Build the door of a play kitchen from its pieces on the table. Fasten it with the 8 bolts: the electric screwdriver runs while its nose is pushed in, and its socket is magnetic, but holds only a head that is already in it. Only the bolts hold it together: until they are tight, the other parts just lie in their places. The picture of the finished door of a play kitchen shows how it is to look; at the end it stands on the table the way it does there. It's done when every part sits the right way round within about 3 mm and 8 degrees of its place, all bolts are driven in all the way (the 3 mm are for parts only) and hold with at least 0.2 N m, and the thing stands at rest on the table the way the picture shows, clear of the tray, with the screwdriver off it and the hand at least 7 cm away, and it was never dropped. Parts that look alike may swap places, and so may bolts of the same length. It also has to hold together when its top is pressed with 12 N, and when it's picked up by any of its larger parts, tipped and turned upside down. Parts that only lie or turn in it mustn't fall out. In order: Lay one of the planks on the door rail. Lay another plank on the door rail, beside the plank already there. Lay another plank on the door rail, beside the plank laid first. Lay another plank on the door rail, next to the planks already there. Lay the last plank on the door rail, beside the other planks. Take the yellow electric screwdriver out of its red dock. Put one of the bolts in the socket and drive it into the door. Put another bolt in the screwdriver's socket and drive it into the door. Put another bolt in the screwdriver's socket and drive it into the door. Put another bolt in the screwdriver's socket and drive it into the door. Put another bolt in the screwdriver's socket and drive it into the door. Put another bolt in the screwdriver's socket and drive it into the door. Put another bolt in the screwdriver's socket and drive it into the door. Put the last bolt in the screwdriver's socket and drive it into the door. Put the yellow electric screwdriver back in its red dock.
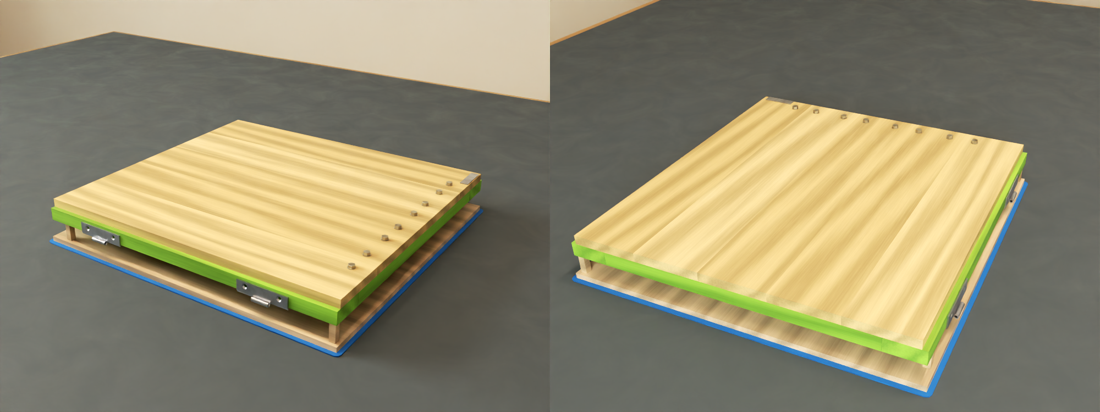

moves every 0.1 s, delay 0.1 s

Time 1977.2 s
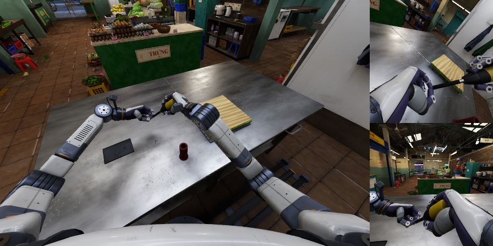C548 R476594356429566523491458591027t515523624i523564625m505566625r490543556l478542551e570621285 L458617362587540472475487404000t517457605i519447608m507457569r490459561l478460555e387605274 E500548

hold
hold
hold
hold
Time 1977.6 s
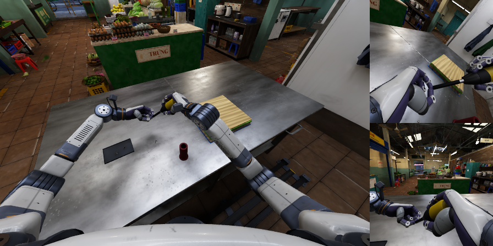C548 R476594356429566523491458591027t515523624i523564625m505566625r490543556l478542551e570621285 L458617362587540472475487404000t517457605i519447608m507457569r490459561l478460555e387605274 E500548

hold
hold
hold
hold
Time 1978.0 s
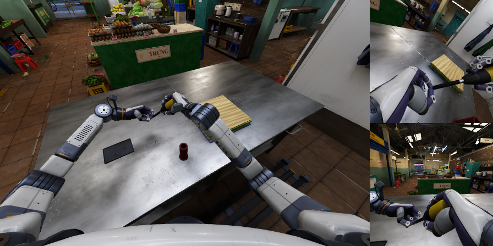C548 R476594356429566523491458591027t515523624i523564625m505566625r490543556l478542551e570621285 L458617362587540472475487404000t517457605i519447608m507457569r490459561l478460555e387605274 E500548

hold
hold
hold
hold
